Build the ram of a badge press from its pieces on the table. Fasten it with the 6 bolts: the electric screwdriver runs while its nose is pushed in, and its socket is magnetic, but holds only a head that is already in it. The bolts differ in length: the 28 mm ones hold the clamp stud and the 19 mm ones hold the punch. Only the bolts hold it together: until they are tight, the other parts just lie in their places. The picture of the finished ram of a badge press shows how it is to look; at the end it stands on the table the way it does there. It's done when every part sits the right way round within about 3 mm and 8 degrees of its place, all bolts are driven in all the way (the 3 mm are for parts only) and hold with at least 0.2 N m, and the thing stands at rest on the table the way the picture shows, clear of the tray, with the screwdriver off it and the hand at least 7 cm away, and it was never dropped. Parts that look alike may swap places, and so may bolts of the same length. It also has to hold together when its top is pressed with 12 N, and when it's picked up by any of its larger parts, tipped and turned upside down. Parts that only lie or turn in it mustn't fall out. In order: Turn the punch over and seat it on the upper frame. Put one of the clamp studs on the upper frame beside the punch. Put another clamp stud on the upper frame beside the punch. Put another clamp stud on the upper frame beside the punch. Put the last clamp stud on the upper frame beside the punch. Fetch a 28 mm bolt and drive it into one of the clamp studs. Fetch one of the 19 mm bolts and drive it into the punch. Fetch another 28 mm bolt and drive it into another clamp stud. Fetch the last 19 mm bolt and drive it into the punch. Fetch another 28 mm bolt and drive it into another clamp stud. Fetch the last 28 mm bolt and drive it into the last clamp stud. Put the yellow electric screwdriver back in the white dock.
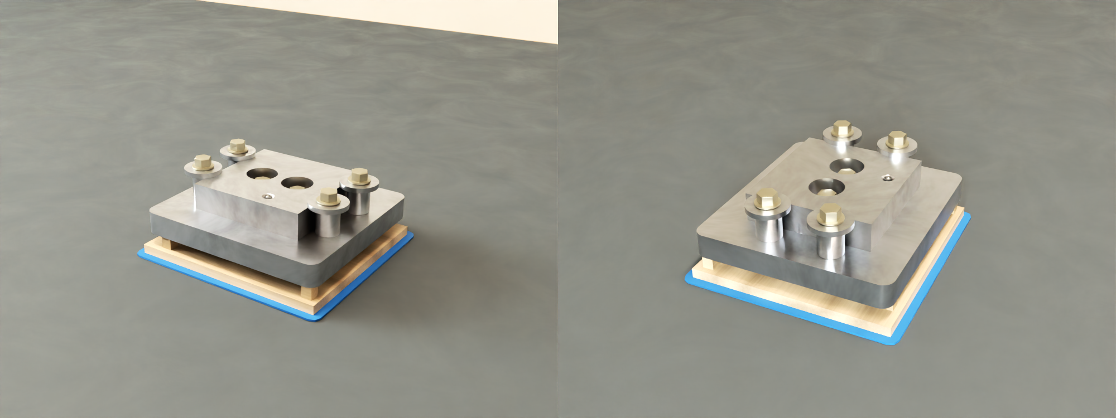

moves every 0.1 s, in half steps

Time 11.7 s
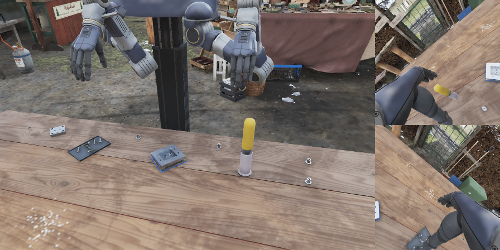C532 R421576460500600500474500404096t515488623i521606624m504606625r487607622l472604602e452590512 L538582451500600500526500596096t515512623i521394624m504394625r487393622l472396602e570597505

R498498502 L498498502
hold
hold
R498500504
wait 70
B500502500
B500511500
B501525500
B501537499
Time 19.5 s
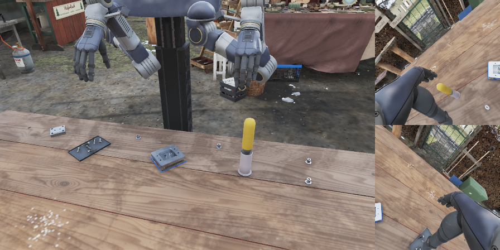C532 R424576459500600500473500404096t515488623i521606624m504606625r487607622l472604602e457590511 L541581450501600499526500596096t515512623i521394624m504394625r487393622l472396602e575597504

B501545499
B501548500
B501544500
B501535499
B500523499
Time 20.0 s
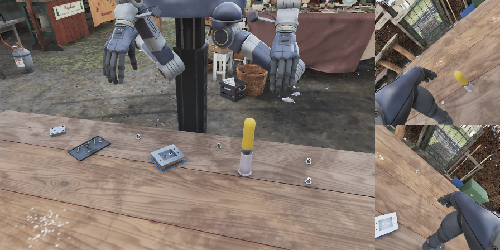C532 R450576451499600500473500404096t515488623i521606624m504606625r487607622l472604602e479590504 L567583442499600500526500596096t515512623i521394624m504394625r487393622l472396602e597597497

hold
hold
hold
hold
hold
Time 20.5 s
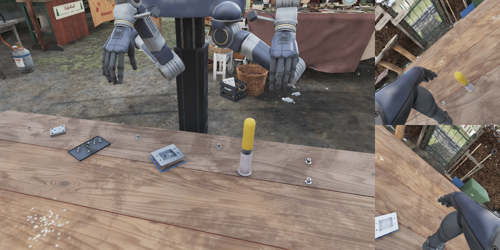C532 R449576452500600500473500404096t515488623i521606624m504606625r487607622l472604602e481590503 L566582442500600500527500596096t515512623i521394624m504394625r487393622l472396602e599597496

hold
hold
hold
hold
hold
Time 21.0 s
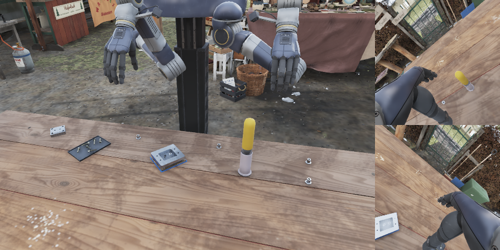C532 R450576451500600500473500404096t515488623i521606624m504606625r487607622l472604602e481590504 L566582442500600500527500596096t515512623i521394624m504394625r487393622l472396602e599597496

hold
hold
hold
hold
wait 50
R498494502 L498492502
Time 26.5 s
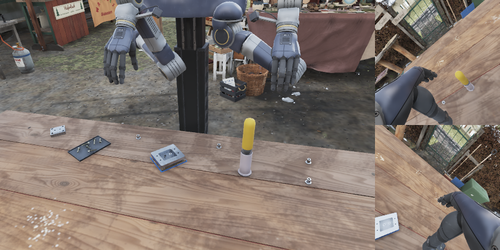C532 R450576451500600500473500404096t515488623i521606624m504606625r487607622l472604602e481590504 L567582442500600500527500596096t515512623i521394624m504394625r487393622l472396602e599597496

R498480502 L498480502e500482500
R498464504e500464502 L498464504e498466502
R498450504e500452502 L498450504e498454502
R498444504e500446502 L498444504e498446502
R498440502e500442502 L498440502e498442502
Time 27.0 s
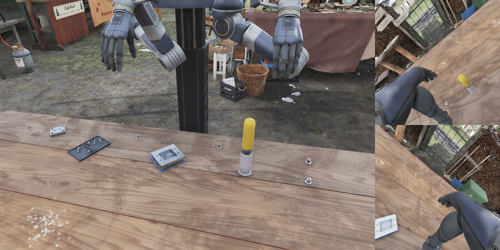C532 R450564451500600500473500404096t515488623i521606624m504606625r487607622l472604602e482580503 L566570442500600500527500596096t515512623i521394624m504394625r487393622l472396602e599587496

R498442502e498442502 L498442502e496442502
R498450502e496450504 L498448502e495448505
R498460504e496460504 L498458502e493460505
R498474504 L498472504e493474505
hold
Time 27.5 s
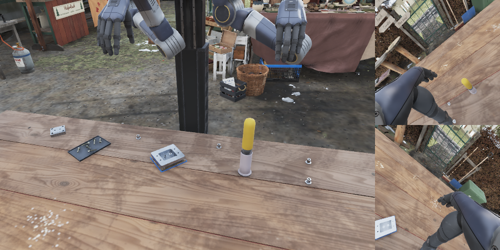C532 R450554451500600500473500404096t515488623i521606624m504606625r487607622l472604602e482568503 L567560442500600500527500596096t515512623i521394624m504394625r487393622l472396602e599575496

hold
hold
hold
hold
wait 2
L498498502
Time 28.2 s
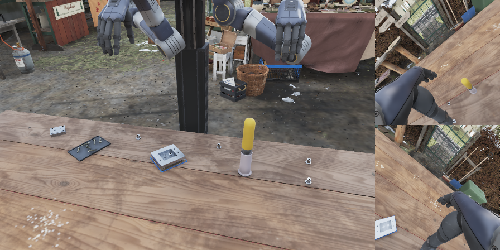C532 R450554451500600500473500404096t515488623i521606624m504606625r487607622l472604602e482568504 L567560442500600500527500596096t515512623i521394624m504394625r487393622l472396602e599575496

hold
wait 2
R496498502
R488500499498502502500
R473504495496506502500e479512490
R459508491495508505500
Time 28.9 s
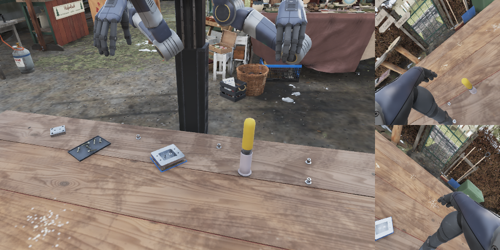C532 R446554450498600498470498404096t515488623i521606624m504606625r487607622l472604602e480569503 L567560442500600500527500596096t515512623i521394624m504394625r487393622l472396602e599575496

R444510486495510507500e458524485
R430512486493512507500e448528482
R416516486491514509500e440534483
R406518489491516509500e430538486
R396520492491518511500e420542491
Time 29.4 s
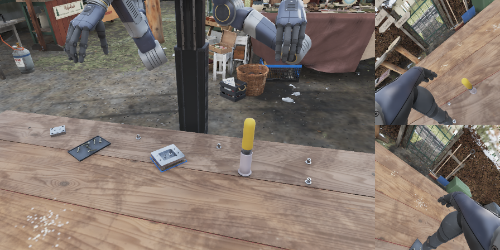C532 R427558446491599493460490409096t515488623i521606624m504606625r487607622l472604602e465577498 L567560442500600500527500596096t515512623i521394624m504394625r487393622l472396602e599574496

R387524497489518511500e415546498
R380528504491518511500e412550506
R375532515491520511500e407550515
R374536523491520511500e408552527
R375538533493518511500e410550539
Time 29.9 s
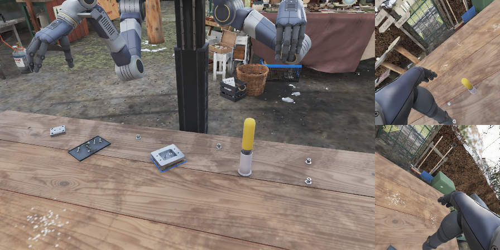C532 R391567448477597488445477419096t515488623i521606624m504606625r487607622l472604602e441590501 L566560442500600500527500596096t515512623i521394624m504394625r487393622l472396602e599575496

R378540542495518509500e415548548
R383544550495516507500e424548555
R392548557495516505500e433546562
R401548564494516503500e442544569
R411548569494516501500e454540572
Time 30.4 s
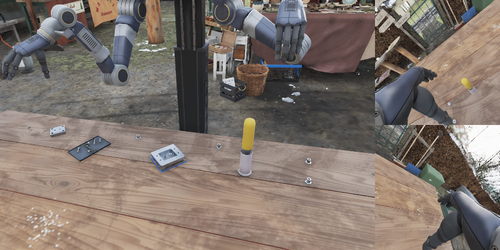C532 R361580462471595488435471430096t515488623i521606624m504606625r487607622l472604602e420602517 L566560442500600500527500596096t515512623i521394624m504394625r487393622l472396602e599575496

R421550570494514499500e466536570
R433546568494512497500e476532567
R445544567494512497500e483528562
R455540564494512497500e491524557
R462536557493510495500e498520551
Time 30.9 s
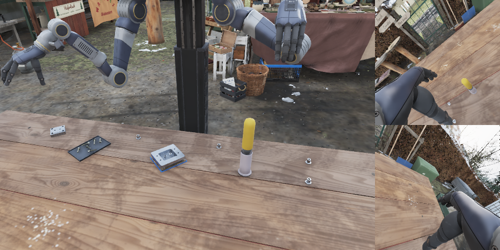C532 R346591478472595486427469439096t515488623i521606624m504606625r487607622l472604602e414611535 L566560442500600500527500596096t515512623i521394624m504394625r487393622l472396602e599575496

R472530550493510495500e501514544
R479526545494508497500
R484520536496506496500e505510528
R489514525498504496500
R494508517498504498500
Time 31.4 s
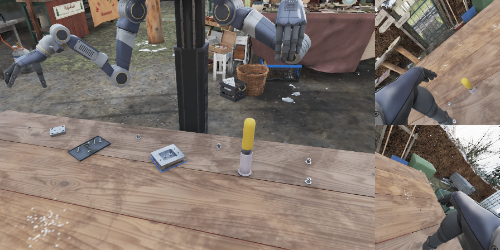C532 R341598489475595483422469446096t515488623i521606624m504606625r487607622l472604602e415614543 L566560442500600500527500596096t515512623i521394624m504394625r487393622l472396602e599575496

R497504508
hold
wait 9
L498498500
L491500495498502502500
L480500486494502503500e484512484
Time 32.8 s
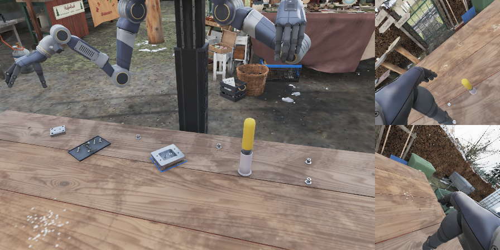C532 R341598489474595483421469446096t515488623i521606624m504606625r487607622l472604602e416614544 L566560441499600499527501596096t515512623i521394624m504394625r487393622l472396602e598575496

L471502477491502505500e473520475
L460502468489504507500e462524470
L449504462489506509500e454528465
L441506459487506510500e444532464
L433508457485506510500e436538465
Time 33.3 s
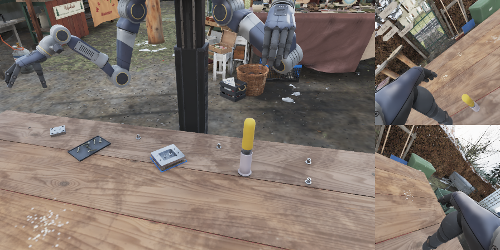C532 R341598489474595483421469446096t515488623i521606624m504606625r487607622l472604602e416614544 L554561431492599490530512594096t515512623i521394624m504394625r487393622l472396602e588582488

L422512457485506512500e426542468
L415516458485504514500e416546471
L409520462487504512500e411546480
L408526468489504511500e406546489
L406532475491504509500e405546501
